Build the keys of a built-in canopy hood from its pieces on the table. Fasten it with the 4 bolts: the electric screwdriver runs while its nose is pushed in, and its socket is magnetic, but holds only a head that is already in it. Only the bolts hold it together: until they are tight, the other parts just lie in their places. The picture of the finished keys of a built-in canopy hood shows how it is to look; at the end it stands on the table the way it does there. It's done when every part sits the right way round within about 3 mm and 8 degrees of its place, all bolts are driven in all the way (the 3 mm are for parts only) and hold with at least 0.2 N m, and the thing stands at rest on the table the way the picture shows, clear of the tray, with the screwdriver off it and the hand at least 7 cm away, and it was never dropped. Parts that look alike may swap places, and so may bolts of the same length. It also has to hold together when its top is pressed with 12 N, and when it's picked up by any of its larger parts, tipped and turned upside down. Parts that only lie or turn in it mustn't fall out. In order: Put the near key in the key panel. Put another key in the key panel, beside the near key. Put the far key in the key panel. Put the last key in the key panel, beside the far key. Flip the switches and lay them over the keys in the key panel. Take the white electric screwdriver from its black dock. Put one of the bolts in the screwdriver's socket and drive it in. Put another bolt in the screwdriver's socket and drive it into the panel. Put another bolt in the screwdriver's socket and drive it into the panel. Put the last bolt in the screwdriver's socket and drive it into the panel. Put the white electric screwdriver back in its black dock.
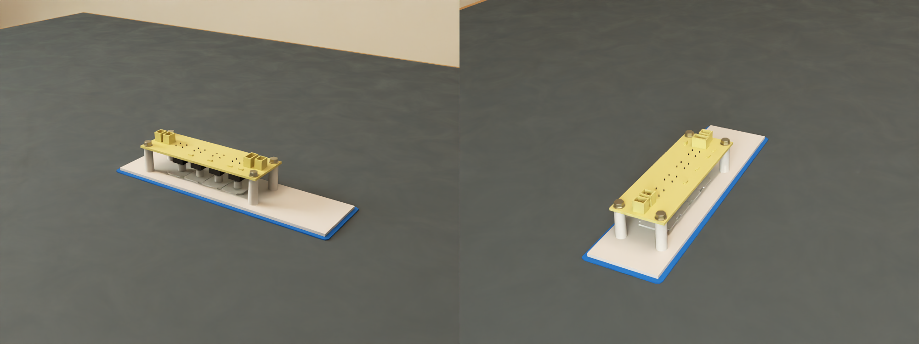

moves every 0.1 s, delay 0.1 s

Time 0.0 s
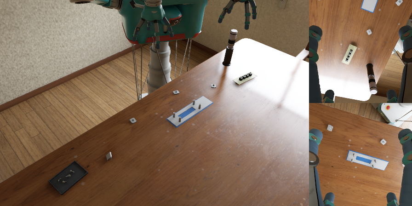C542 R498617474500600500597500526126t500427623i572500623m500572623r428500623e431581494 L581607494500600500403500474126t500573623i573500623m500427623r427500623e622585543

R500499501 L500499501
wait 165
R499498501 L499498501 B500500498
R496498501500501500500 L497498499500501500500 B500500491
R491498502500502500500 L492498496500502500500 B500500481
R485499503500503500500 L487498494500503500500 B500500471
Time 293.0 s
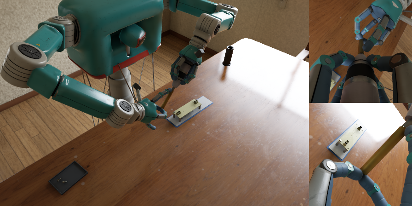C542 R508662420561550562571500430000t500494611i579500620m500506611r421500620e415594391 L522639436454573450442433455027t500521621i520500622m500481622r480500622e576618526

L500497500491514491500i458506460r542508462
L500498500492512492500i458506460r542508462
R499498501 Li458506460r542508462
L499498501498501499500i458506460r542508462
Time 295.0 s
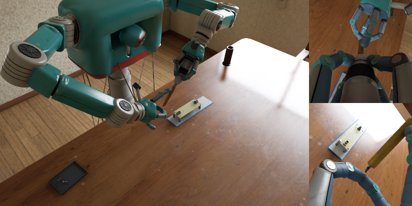C542 R508661420561550562571500430000t500495610i579500620m500504610r421500620e415594391 L524636438454573449427436474026t500521621i520500622m500481622r480500622e577617528

Li458506460r542508462
R500499501 Li458506460r542508462
Li458506460r542508462
Li458506460r542508462
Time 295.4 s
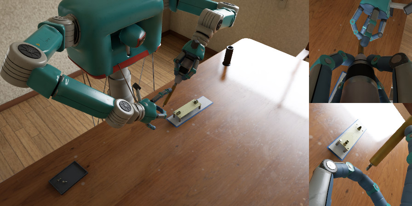C542 R508662420561550562571500430000t500495610i579500620m500504610r421500620e415594391 L524636438454573449427437474026t500521621i520500622m500481622r480500622e577617528

Li458506460r542508462
Li458506460r542508462
Li458506460r542508462
Li458506460r542508462
Li458506460r542508462
Li458506460r542508462
Li458506460r542508462
Li458506460r542508462
Li458506460r542508462
Li458506460r542508462
Li458506460r542508462
Li458506460r542508462
R498498499i501500500r499500500 Li458506460r542508462
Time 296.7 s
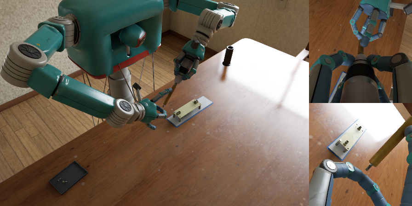C542 R508662420561550562571500430000t500495610i579500620m500504610r421500620e415594391 L524636438454573449427437474026t500521621i520500622m500481622r480500622e577617528

R495498497t500499500i507500496m500500499r493500496 L500497502i458506460r542508462
R491498493t500495501i511500493m500505501r486500491 L501496503i458506460r542508462
R487499489t500494501i511500493m500507501r485500489 L502494504i458506460r542508462
R482499485498499499500t500495501i510500493 L504494506502498500500i458506460r542508462
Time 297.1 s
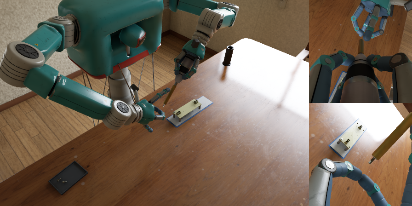C542 R505662418561550562571500430001t500492611i586500616m500507610r412500615e413594391 L525635439454573449427437474026t500521621i520500622m500481622r480500622e578617529

R477500482494496498500i507500494 L507496509506495501500i458506460r542508462
R475501481490493497500i505500496 L511499512509490503500i458506460r542508462
R474503483485490495500 L515502515513485504500i458506460r542508462
R474504485481487493500 L517504518517482505500i458506460r542508462
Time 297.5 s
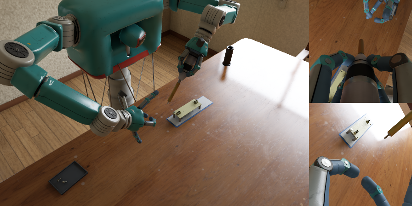C542 R496663410558554561576490436010t500488611i595500609m500511611r404500609e407593391 L529635443457576452433438461026t500521621i520500622m500481622r480500622e579615531

R473506486478484493500 L518506519519479505500i458506460r542508462
R473507486476483493500 L520507520519477504500i458506460r542508462
R474507486477482493500 L521507521518476504500i458506460r542508462
R474506487477480494500 L520507521518476503500i458506460r542508462
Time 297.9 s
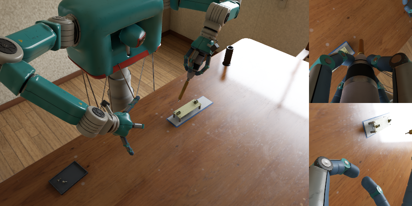C542 R483667402551568553586461468010t500488611i596500609m500512611r404500608e398591393 L539639452466586463460451423026t500521621i520500622m500481622r480500622e582611538

R473506486478479495500 L520508520517475502500i458506460r542508462
R474506486479479495500 L520508519516474502500i458506460r542508462
R474506486479478495500 L520507519516474501500i458506460r542508462
R474506487480477496500 L519508519515475500500i458506460r542508462
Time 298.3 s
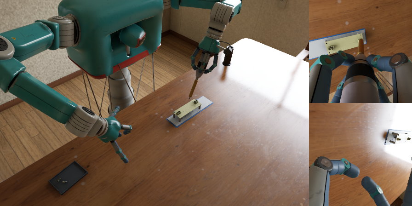C542 R473670396543578545586450505010t500488611i596500609m500512611r404500608e393590394 L546643460474592472490469406026t500521621i520500622m500481622r480500622e583608541

R473506486481477497500 L519509519514475499500i458506460r542508462
R473507486481476498500e491496504 L518512518512478499500i458506460r542508462
R473507486482475499500 L514516515509483499500i458506460r542508462
R474506487483475500500 L509518510506488499500i458506460r542508462
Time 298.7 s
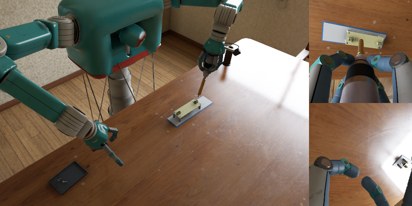C542 R462674389533588534574453548010t500488611i596500609m500512611r404500608e388589396 L555649468482597483523487404026t500521621i520500622m500481622r481500622e584606545

R474507486484475500500 L505517505503493499500i458506460r542508462
R474507486485474501500 L502512502i458506460r542508462
R474507486485473502500 L500506501i458506460r542508462
R474507486486473502500 L499501501500500500500i458506460r542508462
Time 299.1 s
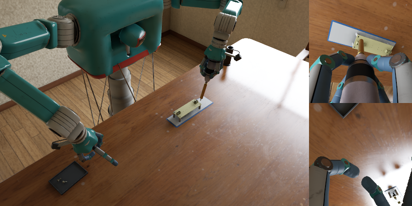C542 R449678382520595522544471585010t500488611i596500609m500512611r404500608e383589398 L557657470484598485532491406026t500521621i520500622m500481622r481500622e585609547

R473507486487473503500 Li458506460r542508462
R473508487488472504500 Li458506460r542508462
R474509487489472505500 Li458506460r542508462
R474511487490474505500 Li458506460r542508462
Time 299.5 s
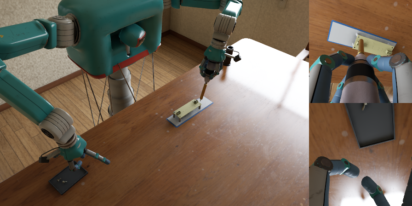C542 R439682376510599512511487599010t500488611i596500609m500512611r404500608e380590399 L557657470484598486532491406026t500521621i520500622m500481622r481500622e585609547

R474514487491477505500e498501500 Li458506460r542508462
R477517489493482504500 Li458506460r542508462
R484518491496488503500 Li458506460r542508462
R488519494498493502500e502511497 Li458506460r542508462
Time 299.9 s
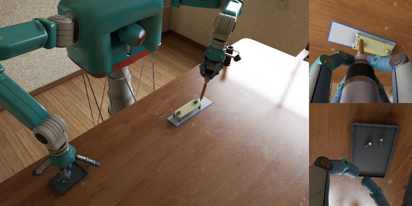C542 R429689370502600502481498598010t500488611i596500609m500512611r404500608e379590399 L557657470484598486532491406026t500521621i520500622m500481622r481500622e585609547

R494515497498497501500 Li458506460r542508462
R498510500499499500500 Li458506460r542508462
R500505501 Li458506460r542508462
Li458506460r542508462
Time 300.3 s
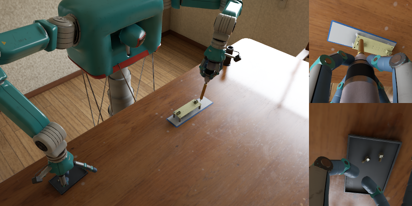C542 R427696369500600500476500597010t500488611i596500609m500512611r404500608e380594398 L557657470484598486532491406026t500521621i520500622m500481622r481500622e585609547

Li458506460r542508462
Li458506460r542508462
Li458506460r542508462
Li458506460r542508462
Li458506460r542508462
Li458506460r542508462
Li458506460r542508462
Li458506460r542508462
Li458506460r542508462
Li458506460r542508462
Li458506460r542508462
Li458506460r542508462
L500498501i458506460r542508462
L500499501i458506460r542508462
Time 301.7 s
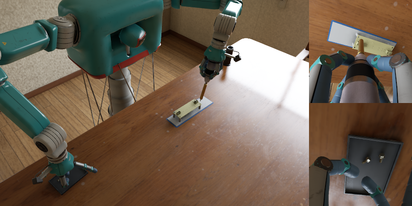C542 R427696369500600500476500597010t500488611i596500609m500512611r404500608e381594397 L557657470484598486532491406026t500521621i520500622m500481622r481500622e585609547

L500501501i458506460r542508462
L499504500i458506460r542508462
L499505500i458506460r542508462
L499503500i458506460r542508462
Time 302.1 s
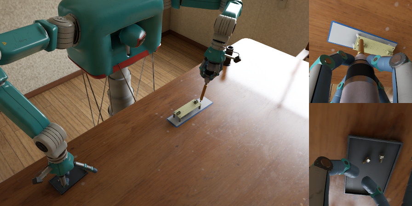C542 R427696369500600500476500597010t500488611i596500609m500512611r404500608e381594397 L557659470484598486532491406026t500521621i520500622m500481622r481500622e585610547

L500501501i458506460r542508462
L500501501i458506460r542508462
L500501501i458506460r542508462
L499501501i458506460r542508462
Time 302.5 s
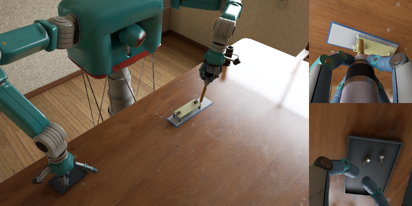C542 R427696369500600500476500597010t500488611i596500609m500512611r404500608e381594397 L557661470484598486532491406026t500521621i520500622m500481622r481500622e585611547

L499500501i458506460r542508462
L499499501i458506460r542508462
Li458506460r542508462
R500499500 L500499501i458506460r542508462
